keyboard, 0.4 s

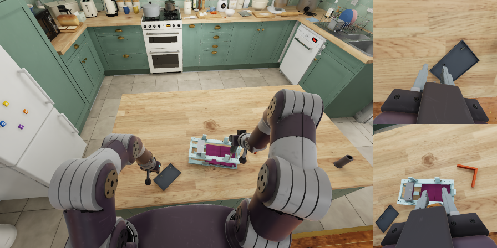R 251 684 481, -6 76 64, 100 1 7, 35. L -186 882 389, 3 99 17, 99 0 -13, 35. Base. Camera 955, 0 76 65, 100 0 0

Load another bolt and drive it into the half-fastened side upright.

R> f4 w1 x10
